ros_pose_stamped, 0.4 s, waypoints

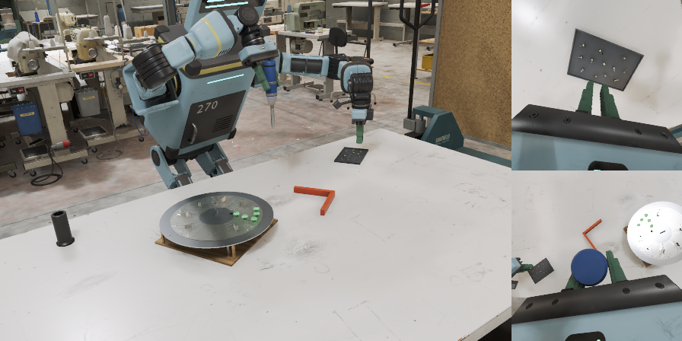R 517 -99 347, 50 0 -87, 0 -100 0, 34. L 555 301 74, 0 0 -100, -48 88 0, 14. Base. Camera 1489 -1026 645, -69 60 -39, 67 74 -6
right_pose: {position: {x: 0.5174, y: -0.0994, z: 0.3472}, orientation: {x: -0.966, y: 0.001, z: -0.259, w: 0.001}}
right_gripper: {position: 0.0342}
left_pose: {position: {x: 0.5548, y: 0.3005, z: 0.0737}, orientation: {x: -0.249, y: 0.969, z: 0.002, w: 0.002}}
left_gripper: {position: 0.0141}
base: {forward: 0.0000, left: 0.0000, turn_left: 0.000}

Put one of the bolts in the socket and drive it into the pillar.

right_pose: {position: {x: 0.5167, y: -0.0992, z: 0.3488}, orientation: {x: -0.966, y: 0.002, z: -0.259, w: 0.000}}
right_gripper: {position: 0.0000}
left_pose: {position: {x: 0.5667, y: 0.2990, z: 0.0630}, orientation: {x: -0.174, y: 0.985, z: 0.001, w: 0.005}}
base: {forward: 0.0002, left: -0.0001, turn_left: 0.000}
